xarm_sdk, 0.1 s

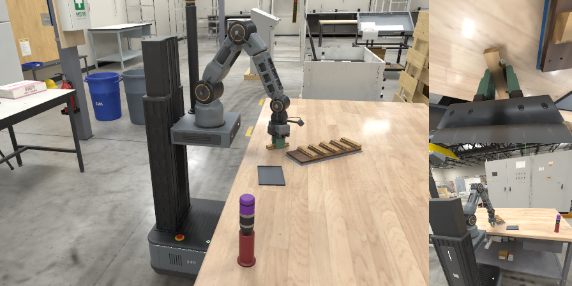R 398 -94 21, 0 0 -100, 58 -82 0, 24. Base. Camera 471 -1516 616, -23 89 -38, 97 24 -3
arm.set_servo_cartesian([397.9, -93.8, 21.2, -179.9, 0.0, 35.1])
arm.set_gripper_position(214)
base.move(0.0, 0.0, 0.0)

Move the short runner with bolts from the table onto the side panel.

arm.set_servo_cartesian([398.9, -95.5, 30.1, -179.9, 0.0, 36.1])
arm.set_gripper_position(2)
